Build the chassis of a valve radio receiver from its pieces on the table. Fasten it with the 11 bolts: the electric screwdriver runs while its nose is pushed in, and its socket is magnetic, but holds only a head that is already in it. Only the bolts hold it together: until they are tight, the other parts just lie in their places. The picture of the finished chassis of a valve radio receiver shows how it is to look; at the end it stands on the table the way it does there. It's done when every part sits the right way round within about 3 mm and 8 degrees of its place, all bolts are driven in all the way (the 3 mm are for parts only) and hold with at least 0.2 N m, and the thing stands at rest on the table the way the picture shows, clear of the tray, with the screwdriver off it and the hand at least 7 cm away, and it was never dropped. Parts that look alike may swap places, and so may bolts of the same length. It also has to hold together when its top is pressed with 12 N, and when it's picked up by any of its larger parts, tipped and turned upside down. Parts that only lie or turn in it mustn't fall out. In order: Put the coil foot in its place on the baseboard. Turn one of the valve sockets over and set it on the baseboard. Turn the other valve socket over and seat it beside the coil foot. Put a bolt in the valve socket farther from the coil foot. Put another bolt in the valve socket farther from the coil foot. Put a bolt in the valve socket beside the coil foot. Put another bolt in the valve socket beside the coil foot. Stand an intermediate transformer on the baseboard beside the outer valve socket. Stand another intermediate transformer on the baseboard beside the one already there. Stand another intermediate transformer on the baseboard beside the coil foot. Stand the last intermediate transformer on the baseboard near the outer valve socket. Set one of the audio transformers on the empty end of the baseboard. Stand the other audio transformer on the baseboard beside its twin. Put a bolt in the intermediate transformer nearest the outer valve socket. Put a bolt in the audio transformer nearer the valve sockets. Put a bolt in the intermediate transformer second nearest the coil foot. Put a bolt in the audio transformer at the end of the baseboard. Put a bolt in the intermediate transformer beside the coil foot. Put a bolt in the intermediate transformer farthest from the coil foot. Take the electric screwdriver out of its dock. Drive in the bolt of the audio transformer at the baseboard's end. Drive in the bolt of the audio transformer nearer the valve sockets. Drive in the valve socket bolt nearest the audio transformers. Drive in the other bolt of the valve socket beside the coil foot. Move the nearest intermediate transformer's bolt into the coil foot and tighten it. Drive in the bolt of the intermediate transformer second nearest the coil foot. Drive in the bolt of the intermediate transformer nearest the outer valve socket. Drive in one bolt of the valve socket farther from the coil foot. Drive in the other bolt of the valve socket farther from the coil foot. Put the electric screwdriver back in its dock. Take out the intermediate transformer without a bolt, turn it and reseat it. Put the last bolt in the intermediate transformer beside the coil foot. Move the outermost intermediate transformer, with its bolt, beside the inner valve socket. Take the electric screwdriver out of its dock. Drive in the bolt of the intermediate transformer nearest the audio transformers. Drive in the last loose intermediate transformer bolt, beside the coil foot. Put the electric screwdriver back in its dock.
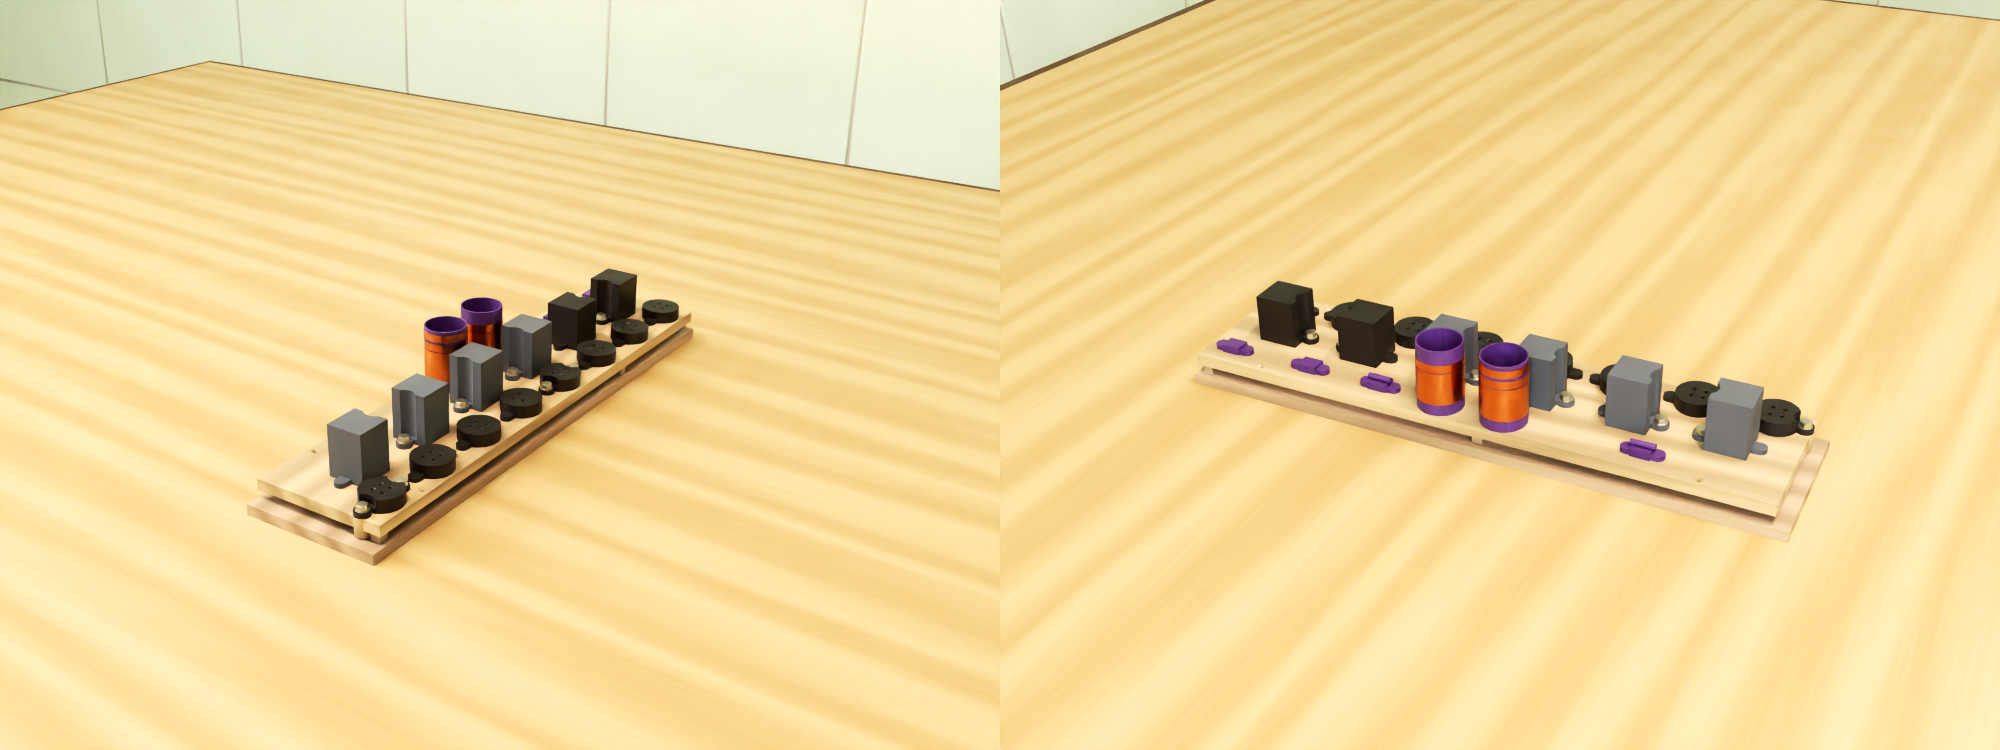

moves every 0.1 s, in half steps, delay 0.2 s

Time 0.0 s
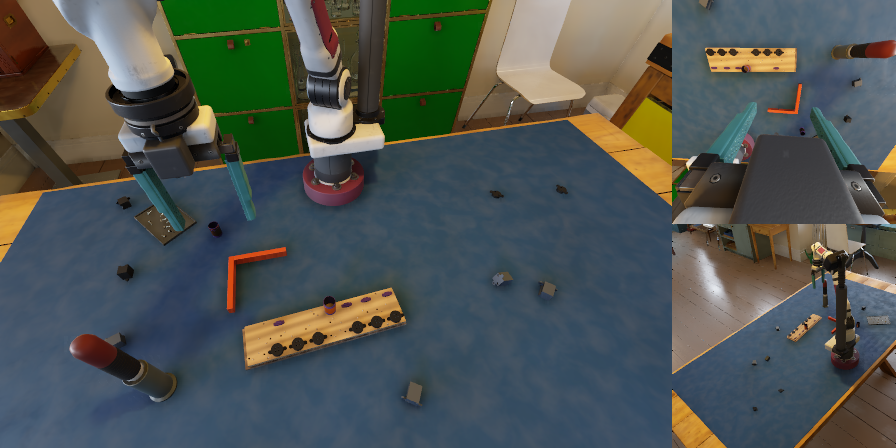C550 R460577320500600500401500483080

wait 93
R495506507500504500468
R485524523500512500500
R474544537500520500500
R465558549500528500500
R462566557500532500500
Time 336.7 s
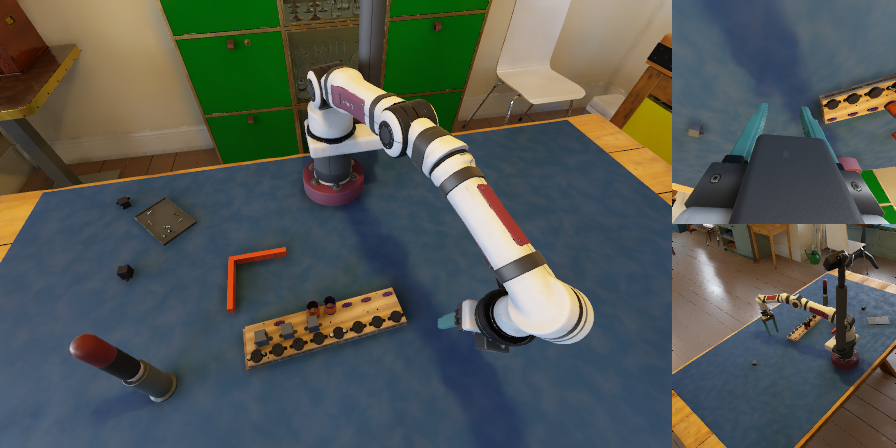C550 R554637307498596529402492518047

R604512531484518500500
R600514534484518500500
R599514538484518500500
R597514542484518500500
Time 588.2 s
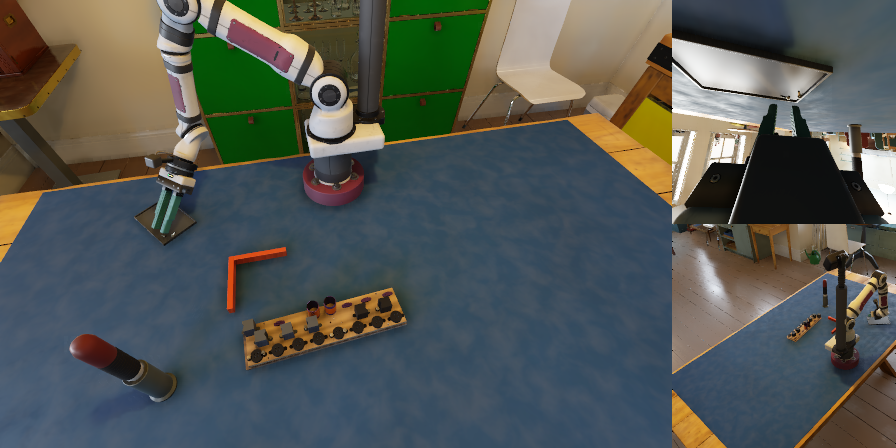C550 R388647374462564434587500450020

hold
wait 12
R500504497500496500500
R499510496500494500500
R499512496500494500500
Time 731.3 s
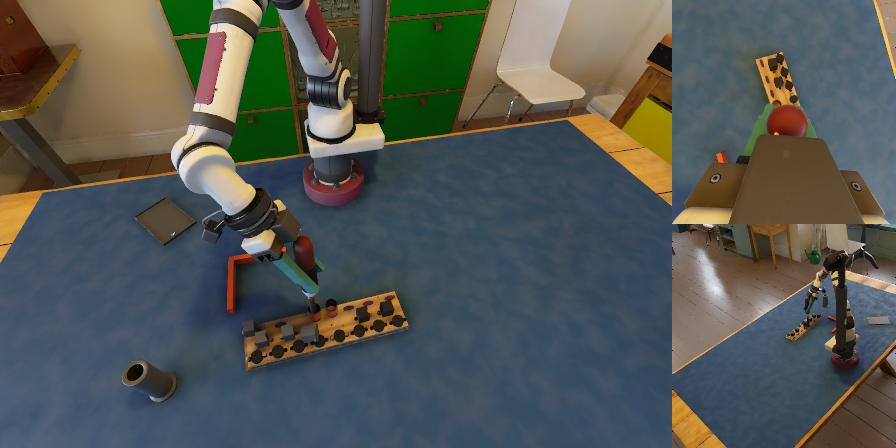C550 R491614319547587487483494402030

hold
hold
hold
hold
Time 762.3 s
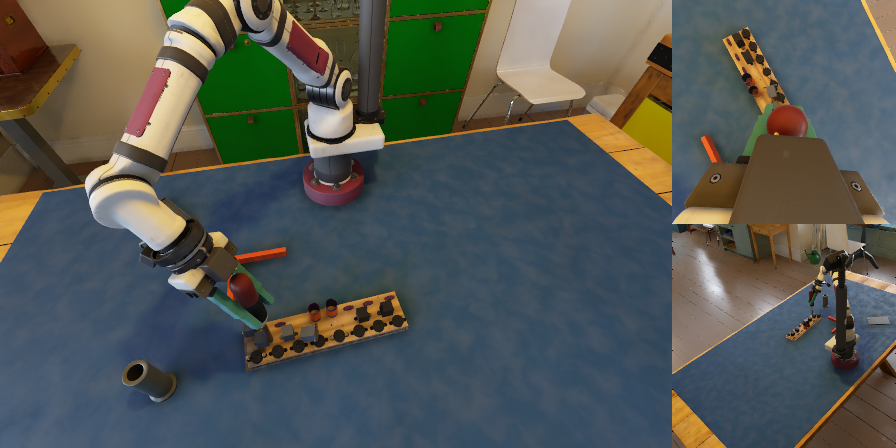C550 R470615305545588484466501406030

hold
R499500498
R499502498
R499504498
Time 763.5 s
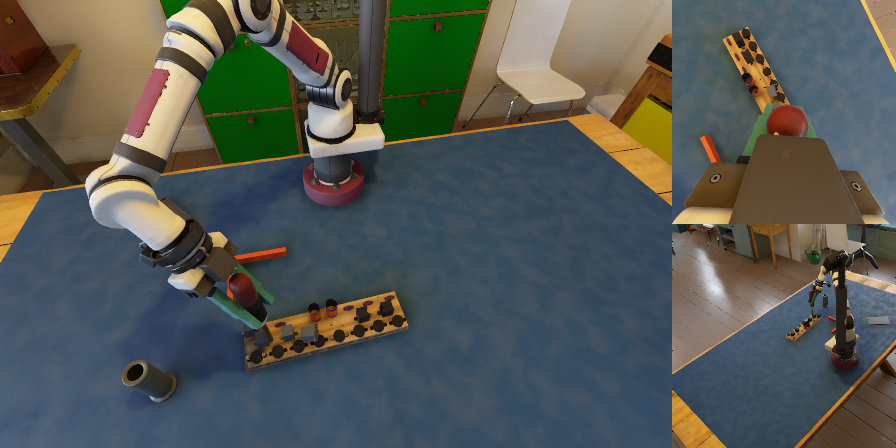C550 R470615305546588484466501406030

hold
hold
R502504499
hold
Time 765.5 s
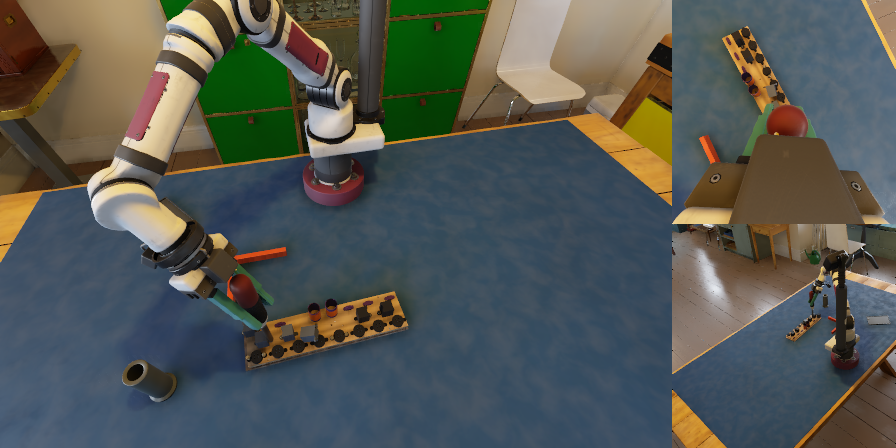C550 R470616305546587484466501406030

hold
R502506499
hold
hold
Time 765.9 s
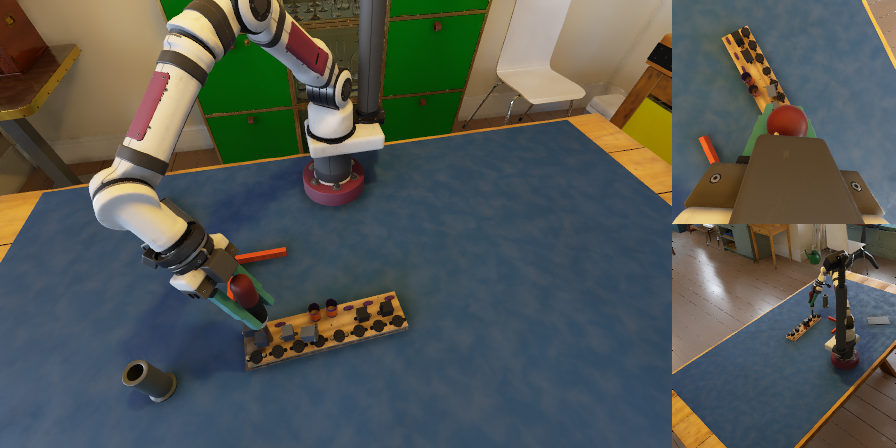C550 R470616305546588484466501406030

hold
hold
R503506500
hold
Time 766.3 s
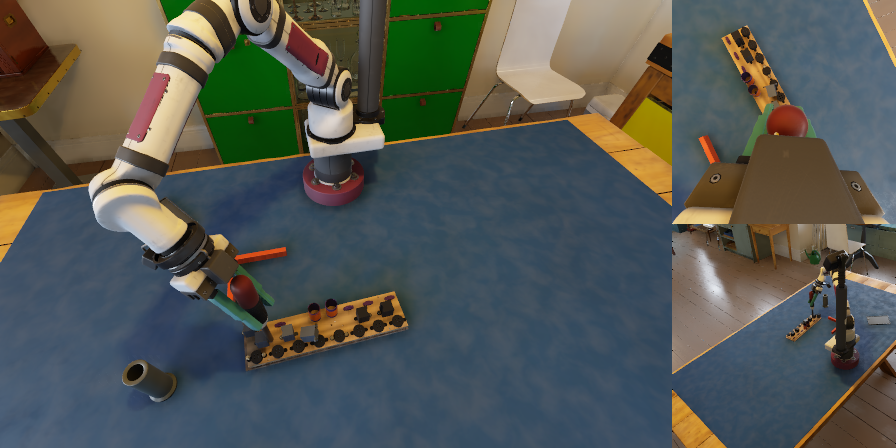C550 R470616305546588484466501406030

R500506500
hold
hold
hold
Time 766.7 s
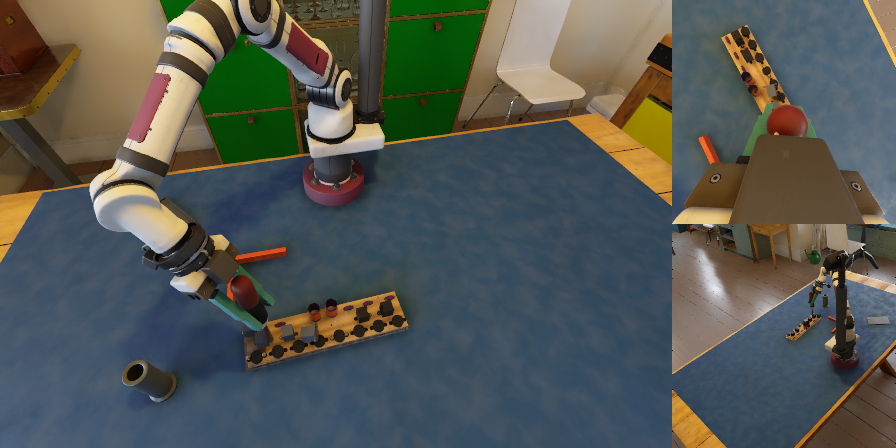C550 R470617305546588484466501406030

R503506500
R501508502
hold
R500506500
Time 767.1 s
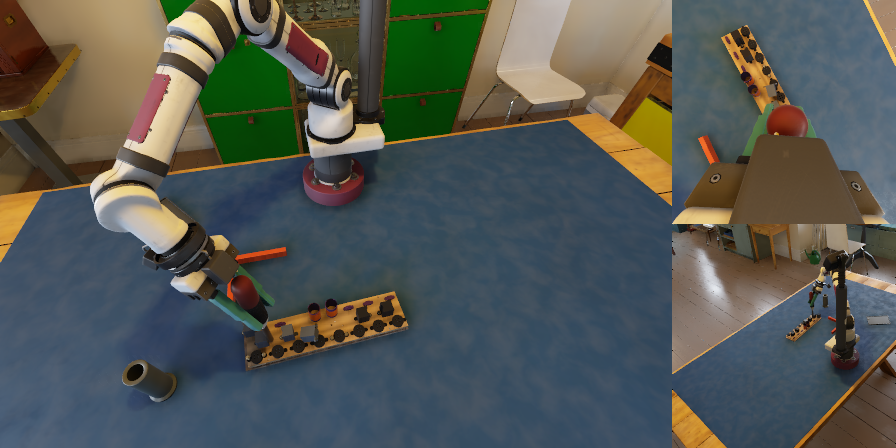C550 R470617305545588484466501406030

hold
hold
R500506500
hold
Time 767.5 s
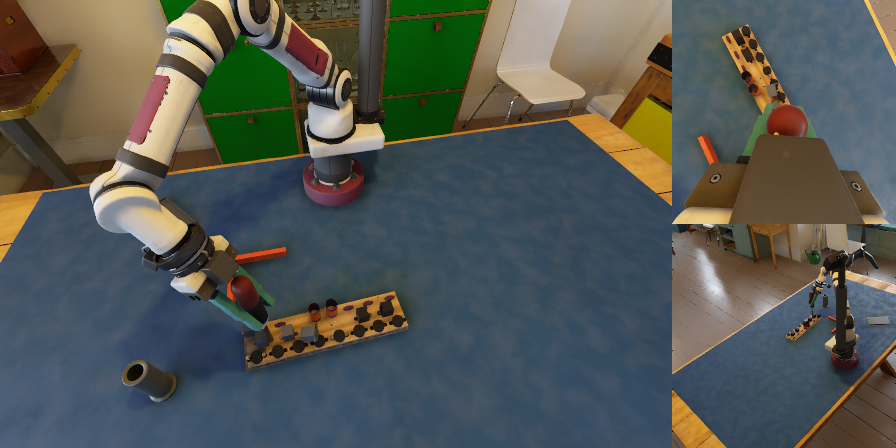C550 R470617305546588485466501406030

hold
hold
R500502500
R501500502
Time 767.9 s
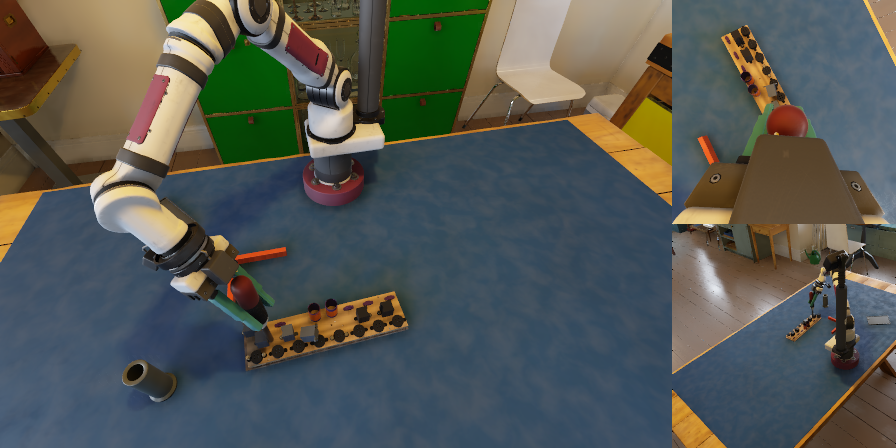C550 R470617305546587484466501406030

R501500502
hold
hold
hold
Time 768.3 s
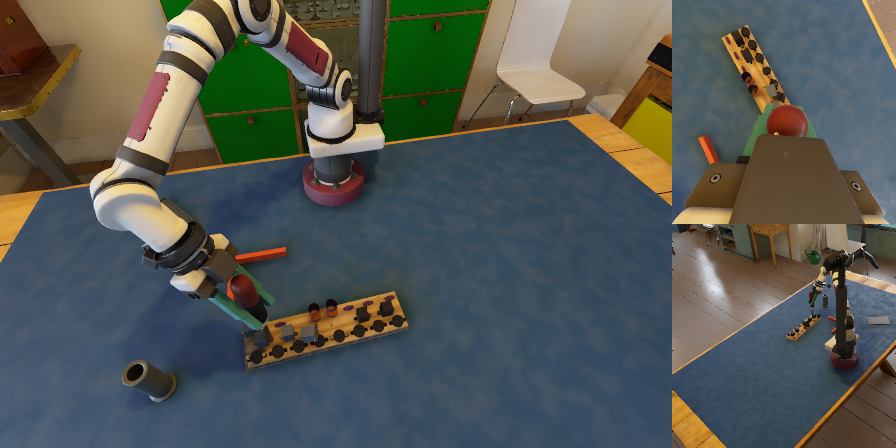C550 R470616305546588484466501406030

hold
hold
hold
hold
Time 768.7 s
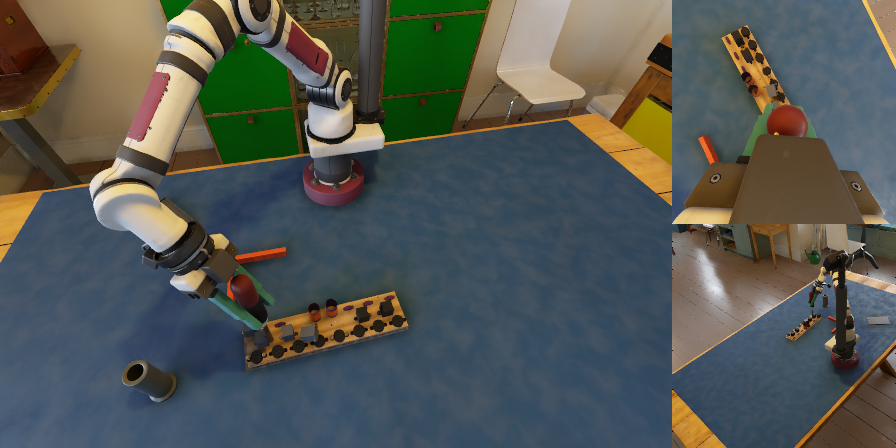C550 R470616305546588484466501406030

hold
hold
hold
hold
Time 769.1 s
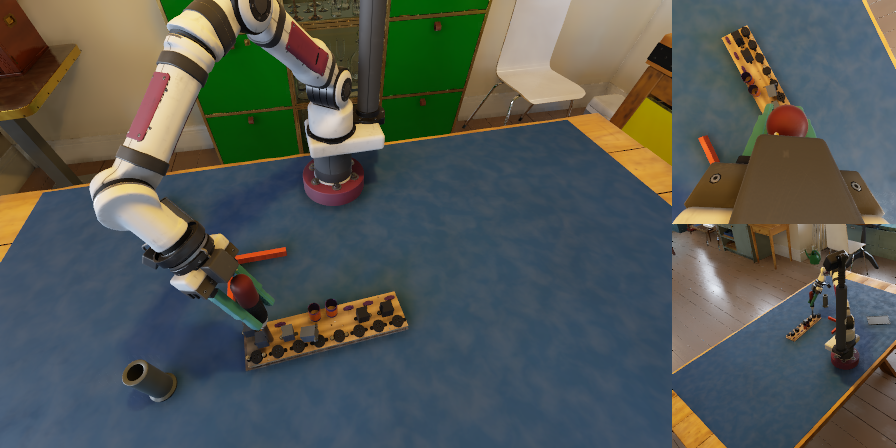C550 R470616305546588484466501406030

R503504500500500503500
R510506502498500510500
R522506505496500517500
R529506507493500524500
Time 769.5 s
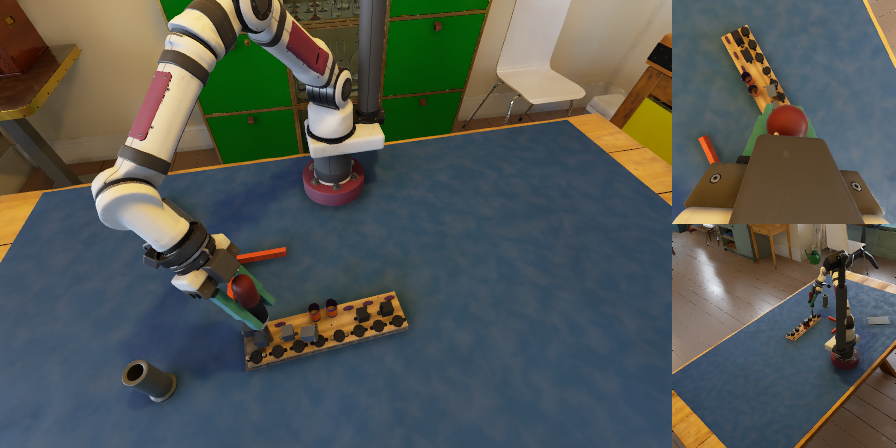C550 R471617305543589483466499406030

R532510507493500526500
R533512509494498528500
R535514510493498529500
R529512510493498524500
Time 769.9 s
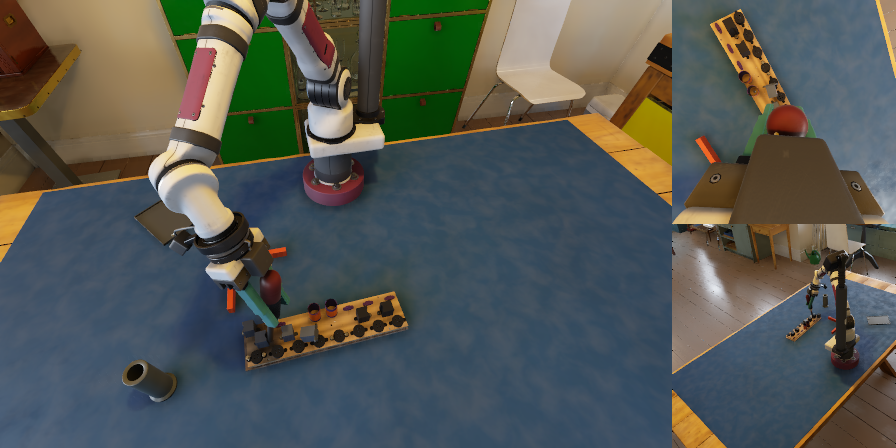C550 R476618306526594479466489406030

R521508506496498514500
R513504503499500506500
R507500502500500500500
R504496502
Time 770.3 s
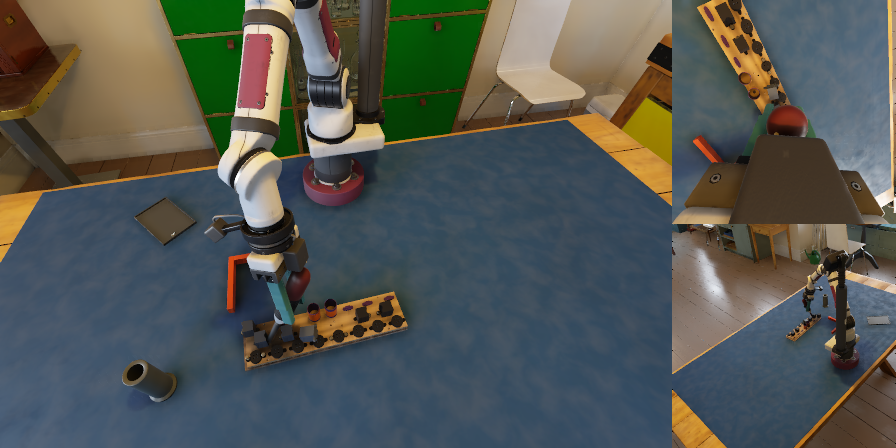C550 R481620308509596475470479407030

R503492500
R506476501
R508454501
R499444493502500493500
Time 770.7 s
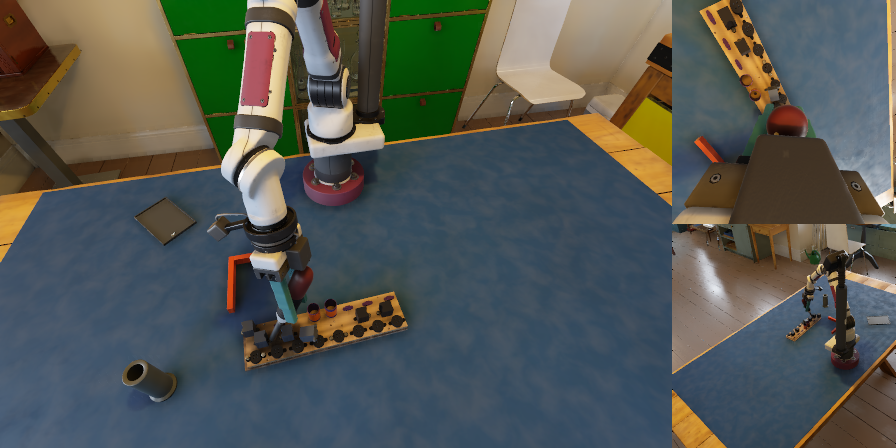C550 R482619308510596475470479407030

R482448478505500478500
R468460467507500468500
R458476462506500466500
R455492462506500466500
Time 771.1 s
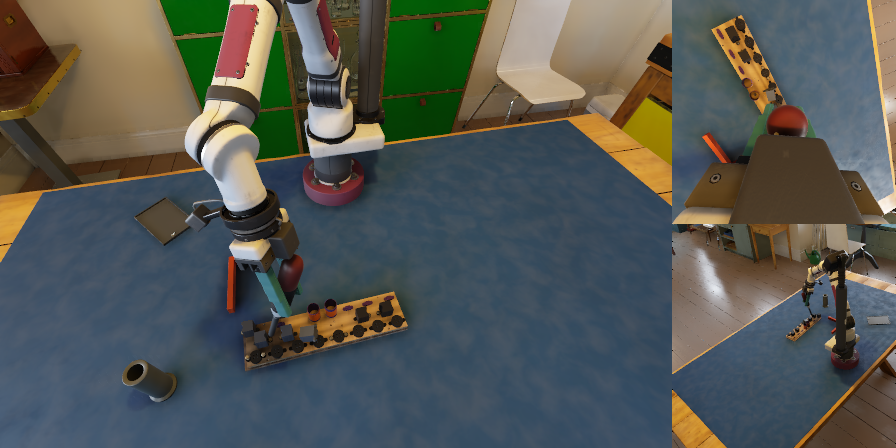C550 R481608305520595478468485406030

R454504463507500468500
R464518472504500476500
R483534486501502489500
R493532495500502497500
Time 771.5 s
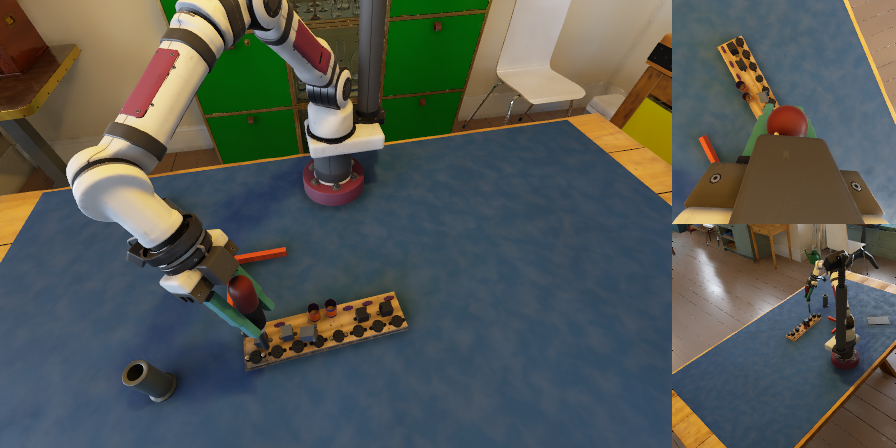C550 R471607297543589484467499406030

R500516500
hold
R500498500
hold
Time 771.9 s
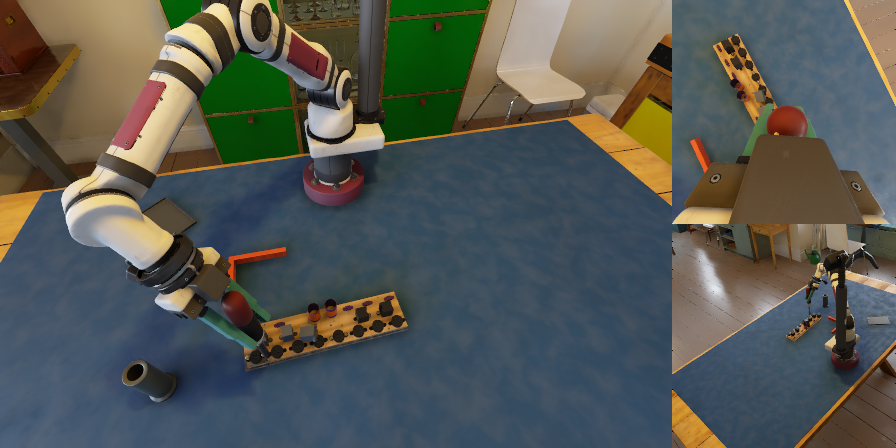C550 R470612296546587484466501406030

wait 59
R498498501
R495500504
R492500506
R491502508
R489502506
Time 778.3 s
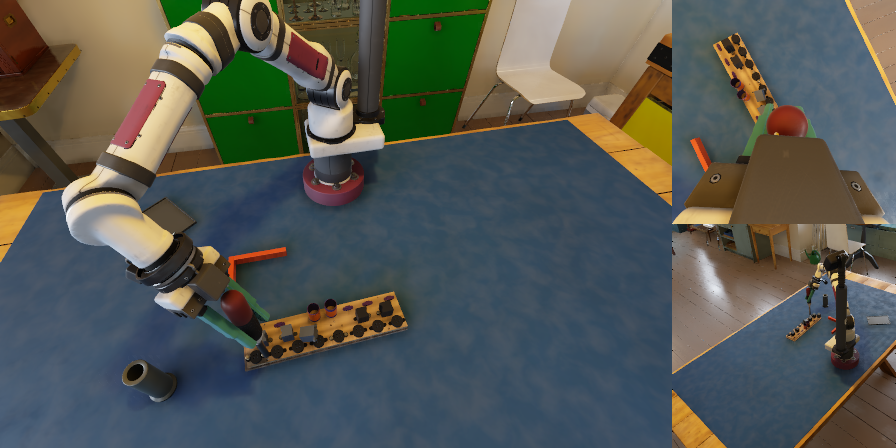C550 R469612297546588484466500406030

R491504502
R494504499
hold
R500502500
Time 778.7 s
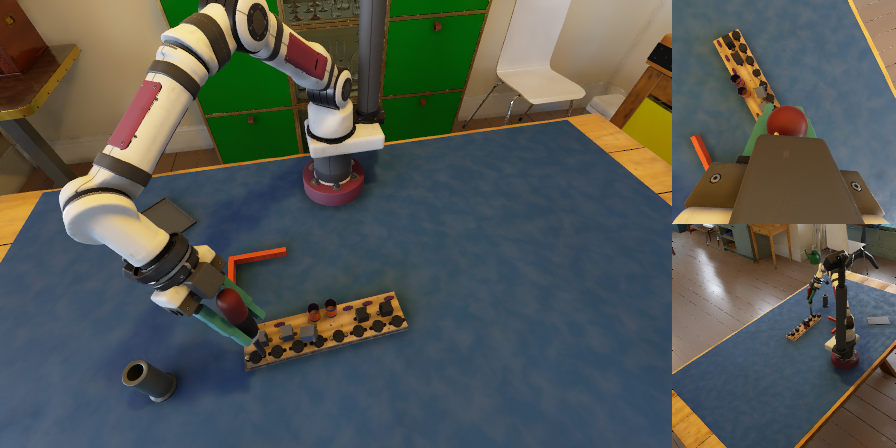C550 R468613298546588484466501406030

R504504502
R506504501
R501502502
R497500503
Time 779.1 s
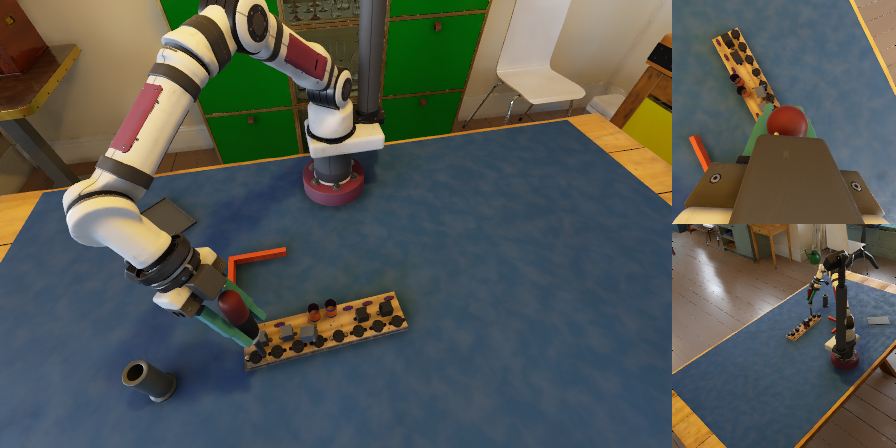C550 R468615298545588484466500406030

R496500501
R497500497
R499500496
R503500497
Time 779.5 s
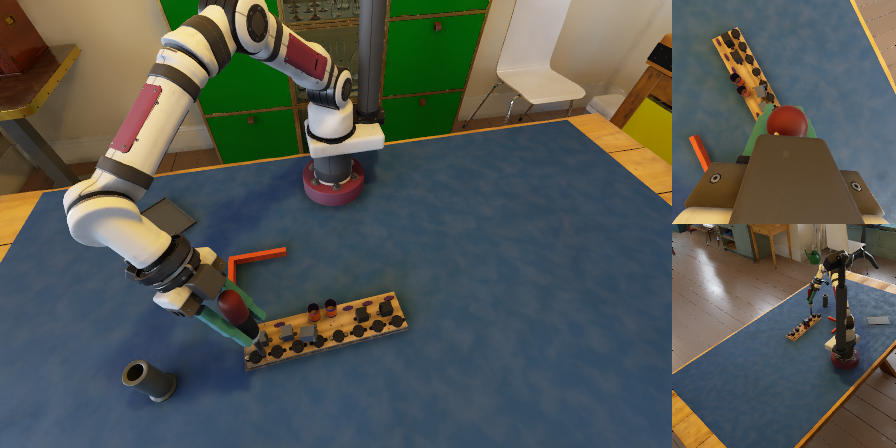C550 R468615298546588484466501406030

R503500500
R503498503
R498496501
R496494501
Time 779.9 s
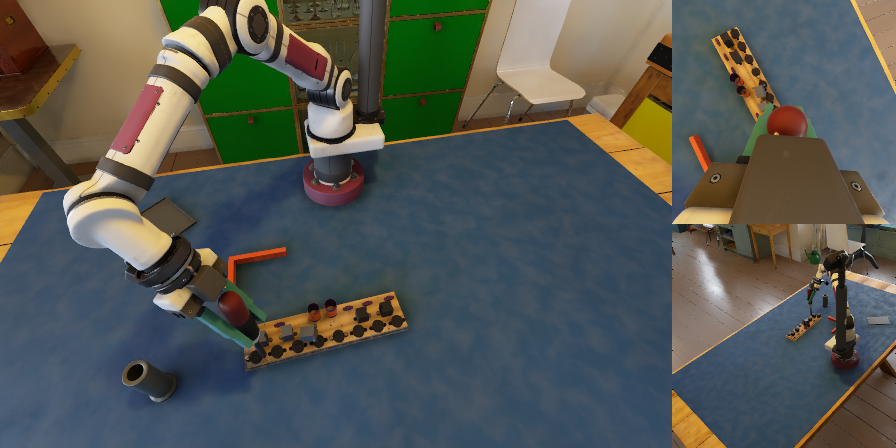C550 R468615298545588484466500406030

R497496500
R499500498
R499502498
R500504500
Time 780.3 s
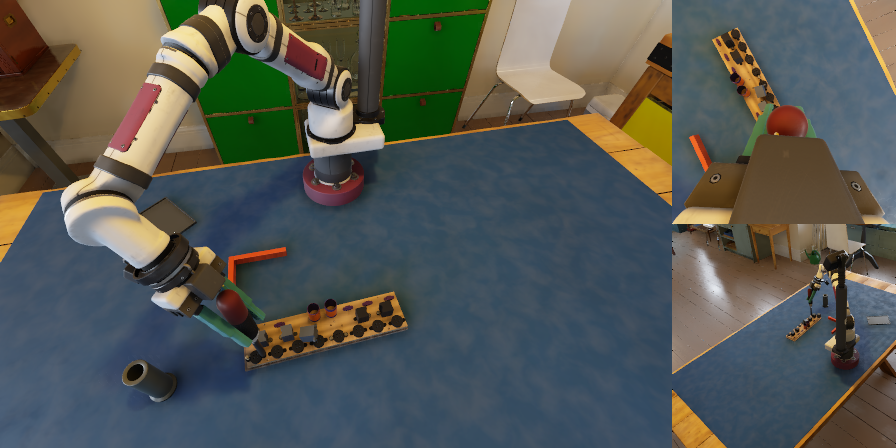C550 R468614298546588484466501406030

R500504500
R500504500
hold
R500506500
hold
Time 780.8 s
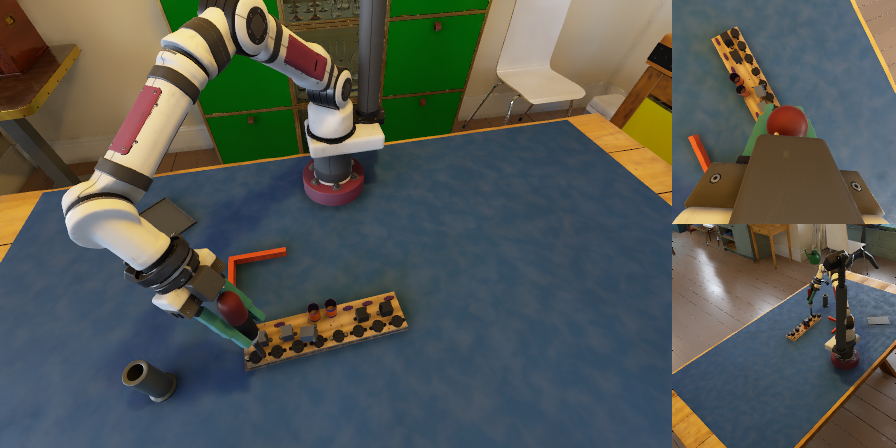C550 R468615298546588484466501406030

hold
hold
hold
R501506502
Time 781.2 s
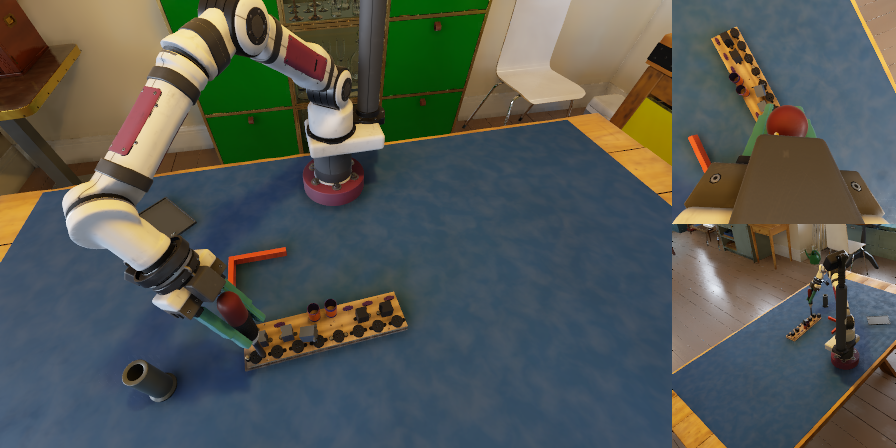C550 R468615298546588484466501406030

hold
hold
R500504500
hold
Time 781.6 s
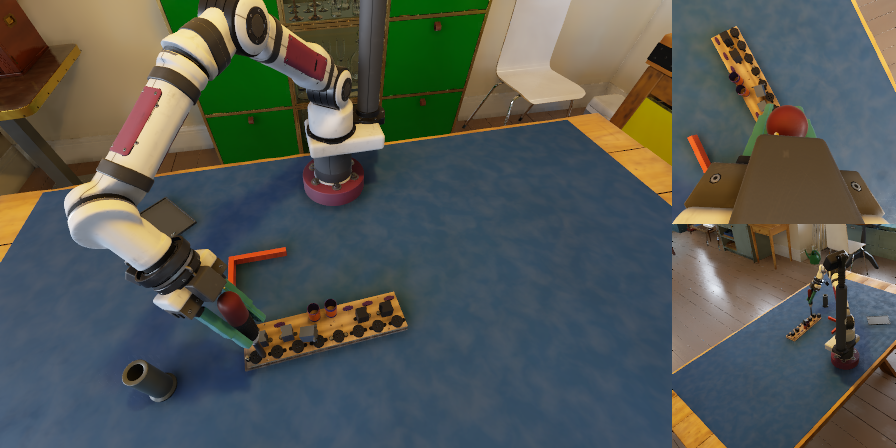C550 R468615298545588484466500406030

hold
hold
R500506500
hold
hold
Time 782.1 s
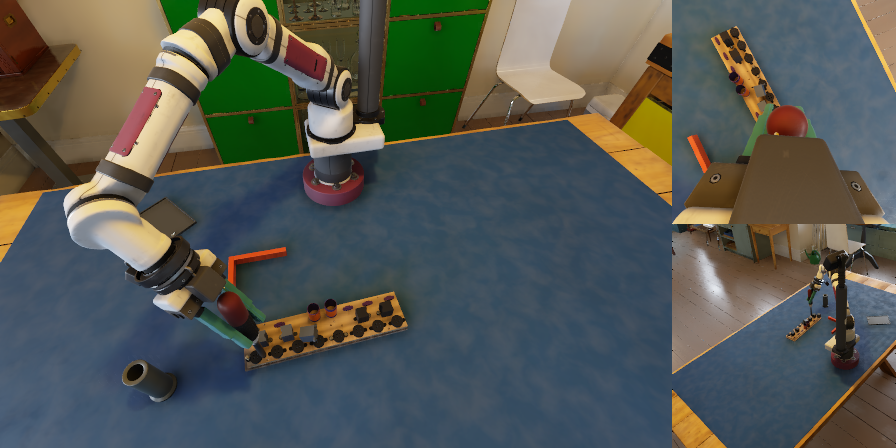C550 R468616298546588484466501406030

hold
hold
hold
R500506500
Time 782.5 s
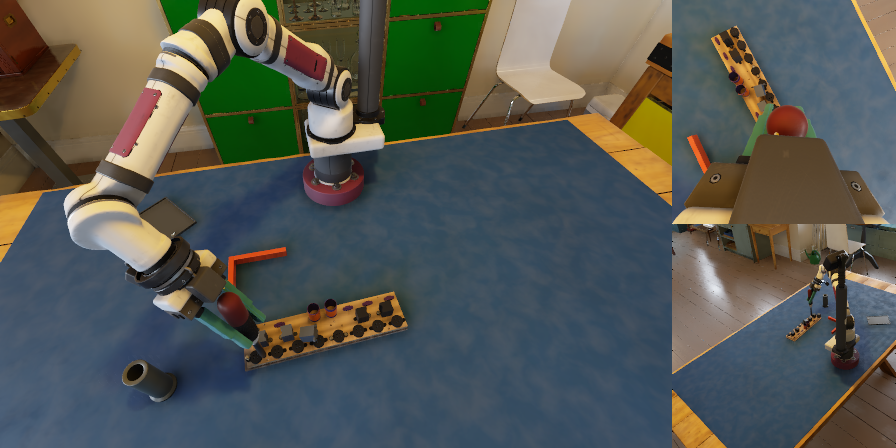C550 R468616298546587484466501406030

hold
hold
R502506499
hold
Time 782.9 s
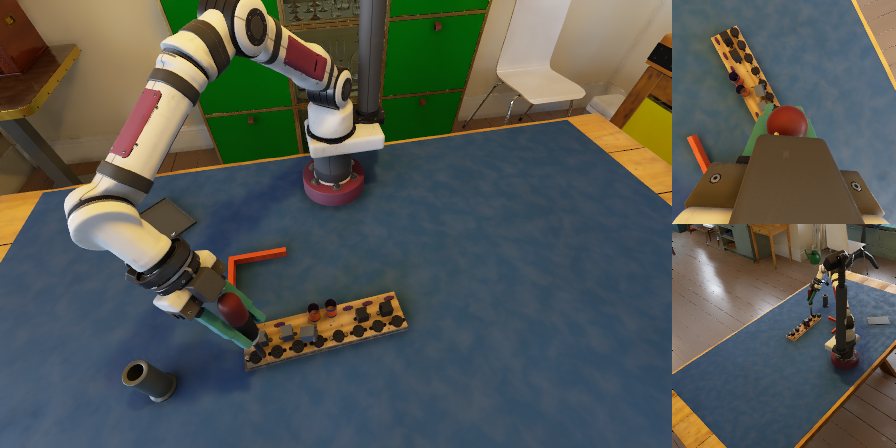C550 R468616298546587484466501406030

hold
hold
R500506500
hold
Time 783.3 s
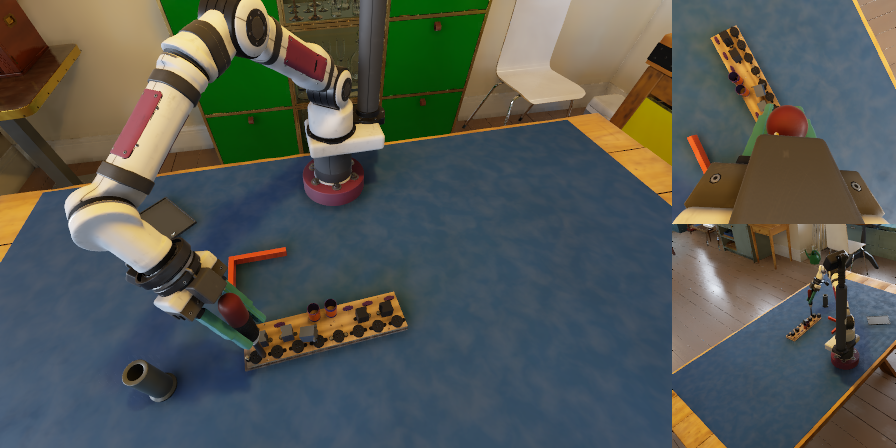C550 R468616298545588484466501406030

R500508500
hold
hold
hold
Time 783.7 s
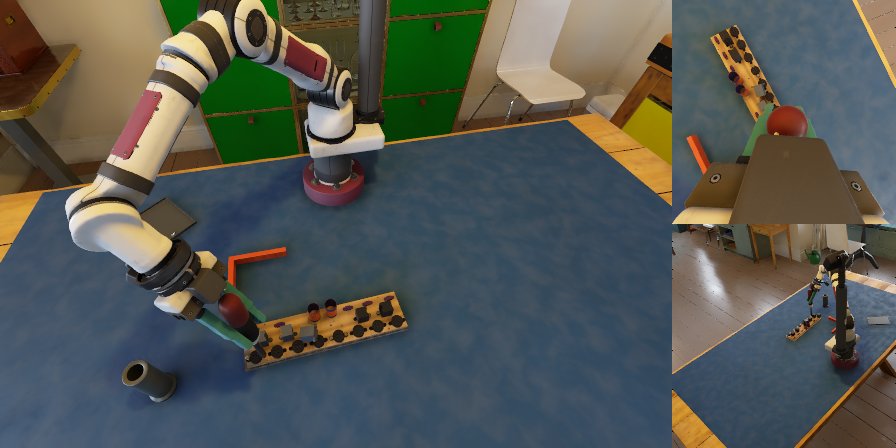C550 R468616298546588484466501406030

hold
hold
R500508500
hold
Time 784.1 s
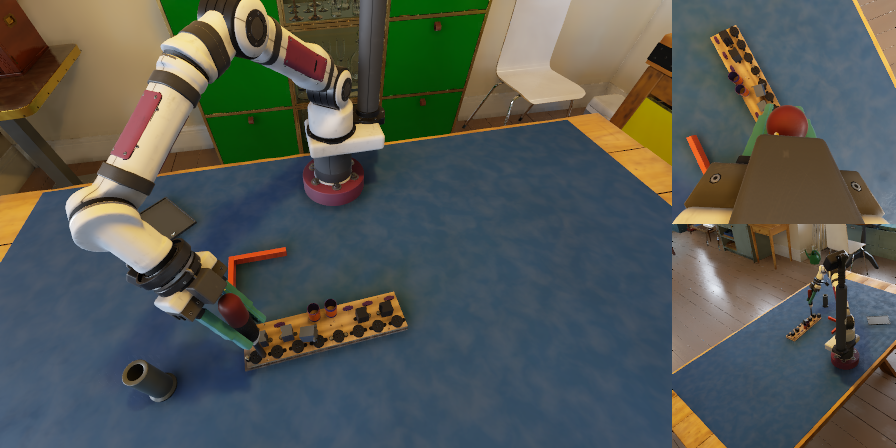C550 R468616298546588484466501406030

hold
hold
hold
hold
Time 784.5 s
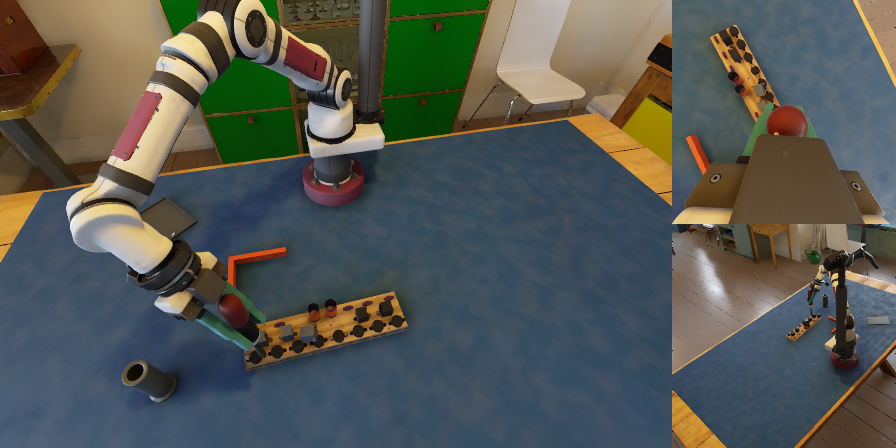C550 R468617298546587484466501406030

R500508500
hold
hold
R502506499
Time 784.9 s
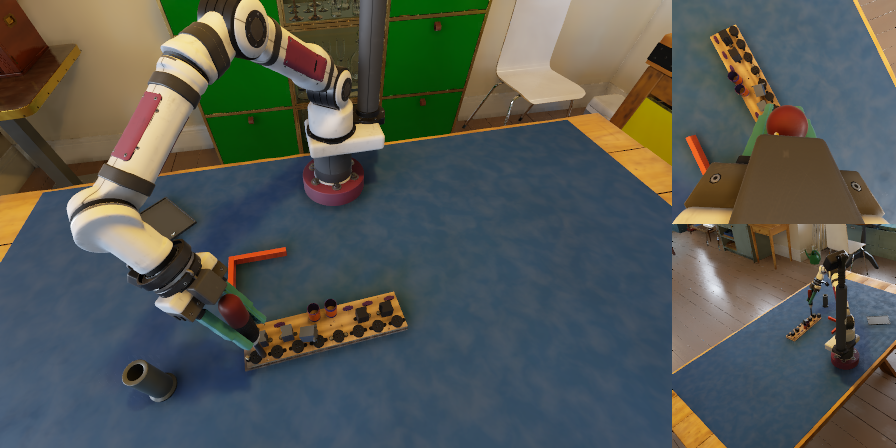C550 R468617298546587484466501406030

R502508499
hold
hold
hold
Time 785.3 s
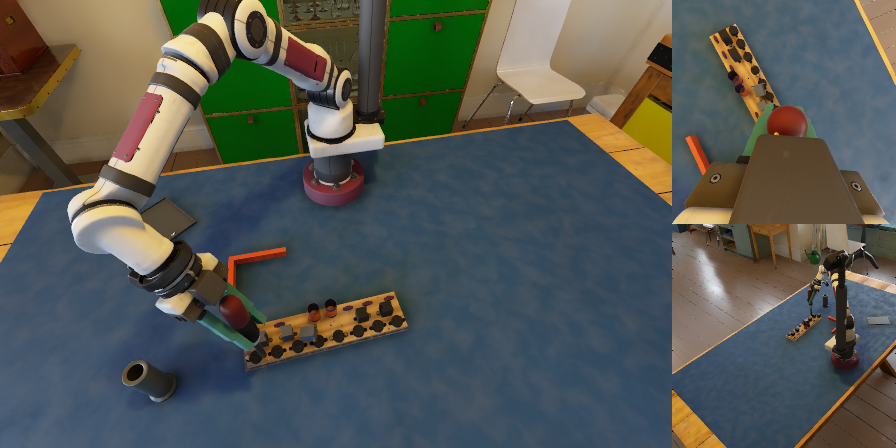C550 R468617298545588484466501406030

R500502500
R500498500
hold
hold
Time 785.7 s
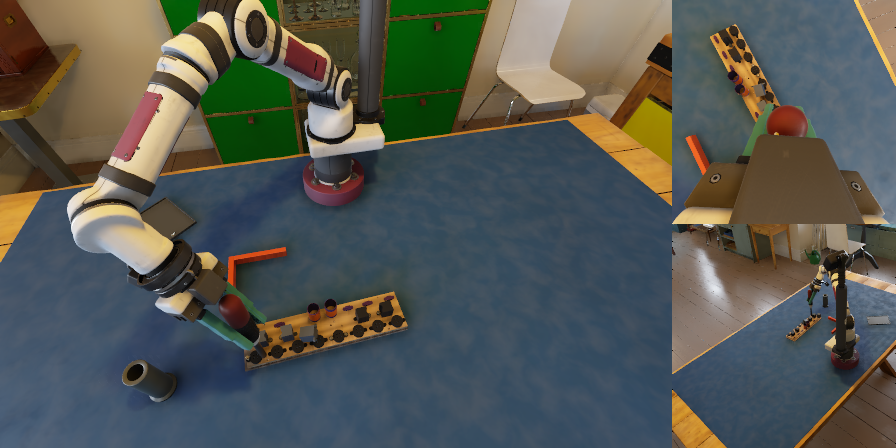C550 R468617298546588484466501406030

hold
hold
hold
hold
hold
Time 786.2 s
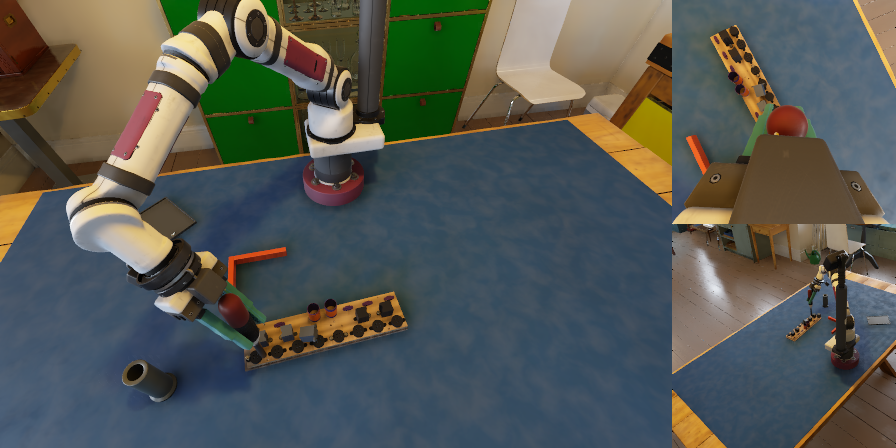C550 R468616298546588484466501406030

hold
hold
R502504499
R506504498501500504500
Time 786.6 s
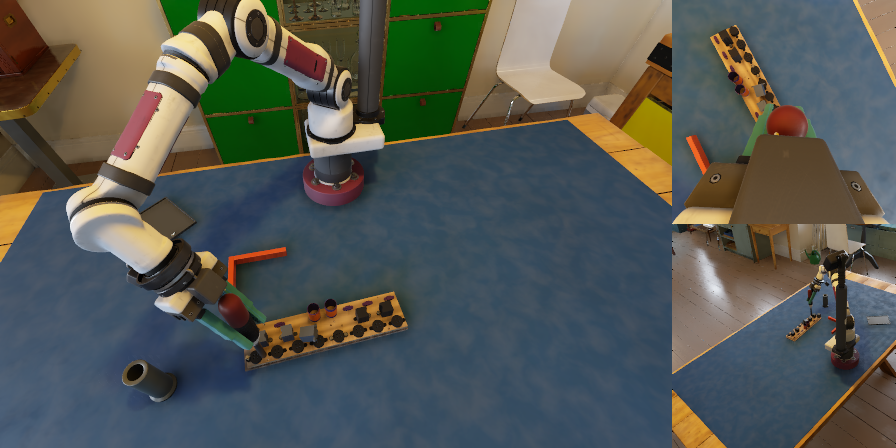C550 R468616298546588484466501406030

R515504496505500512500
R522504492505500519500
R528508490509500524500
R531512487512500527500
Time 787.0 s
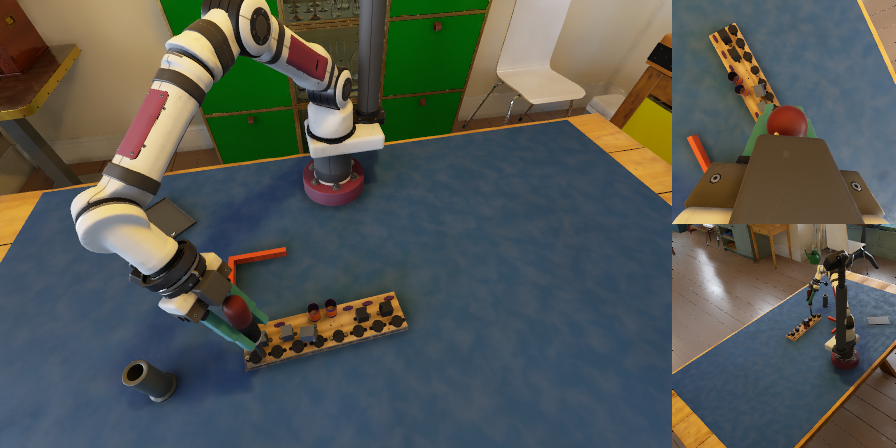C550 R470617297540591486466501406030

R533514486510500528500
R531514487509500526500
R525512490505500519500
R518506490502498512500
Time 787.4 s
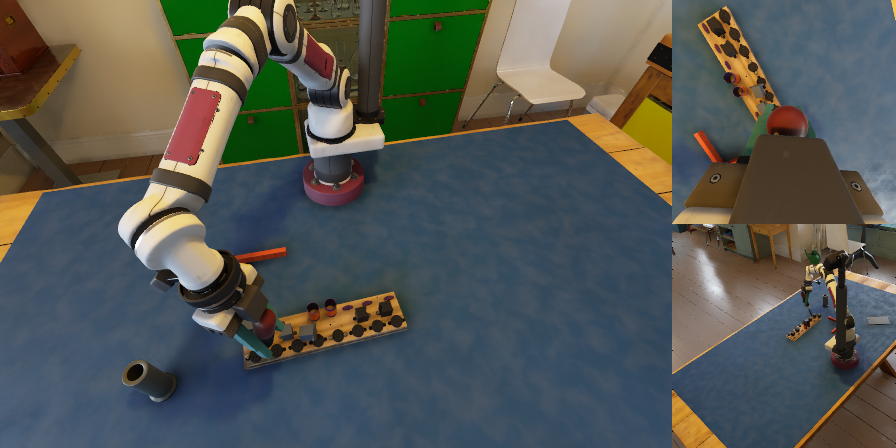C550 R476619295518598495465502406030

hold
R503498497
R502494499
R503486497
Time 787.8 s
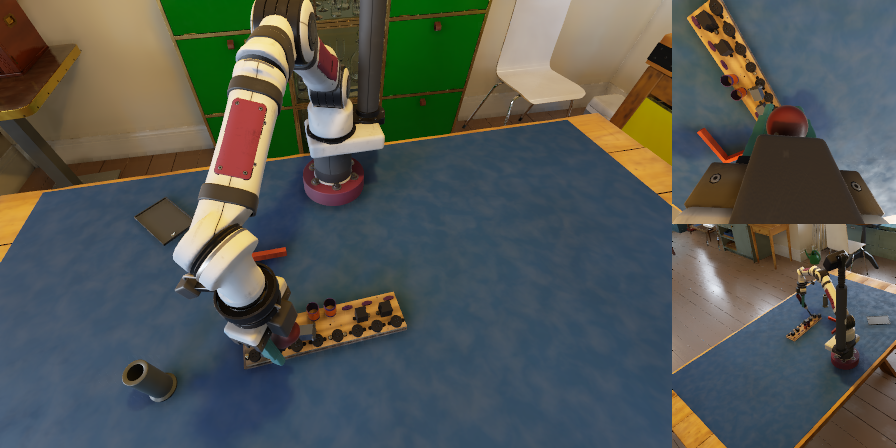C550 R479620293510600498465502406030

R505466496
R503448497499500498500
R483442504495500488500
R455448511491498476500
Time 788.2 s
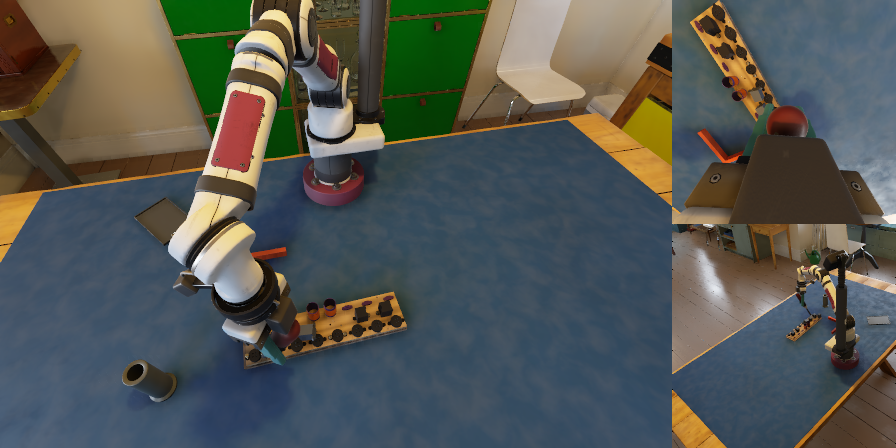C550 R480617293510599497466501406030

R437462515487498469500
R430478519486500467500
R433496519487502469500
R439512517489502470500
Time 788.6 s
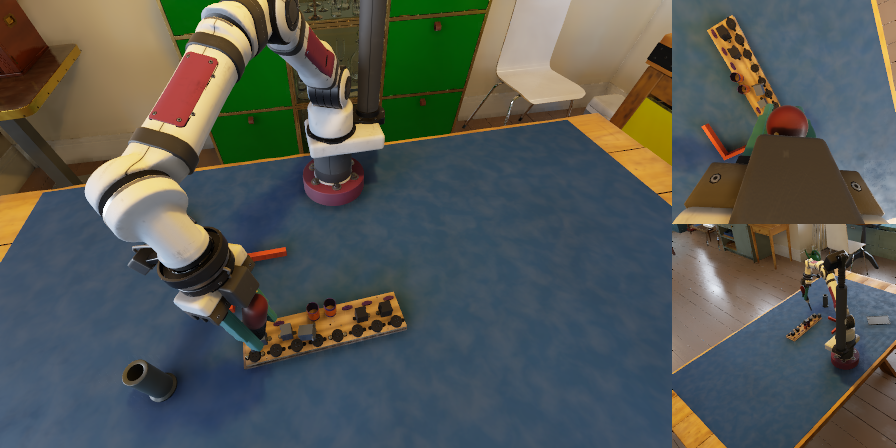C550 R472606295525596491467500406030

R459528513493500479500
R482538507
R495526504502500499500
R500508503
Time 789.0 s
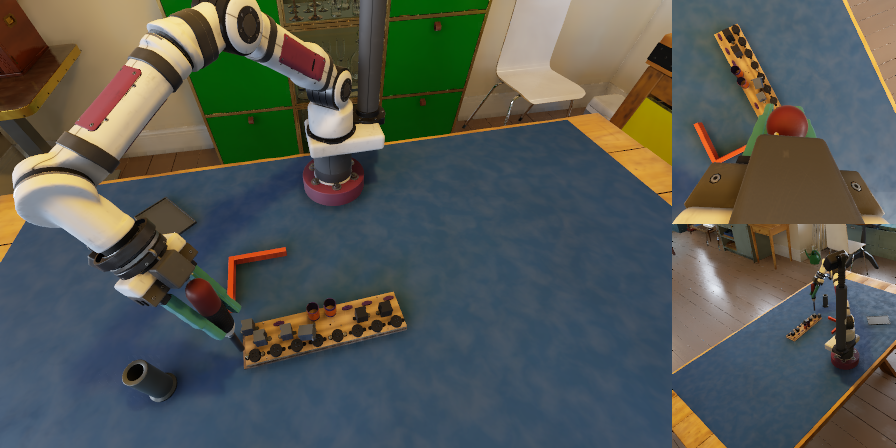C550 R460608298545588483466500406030

hold
hold
hold
hold
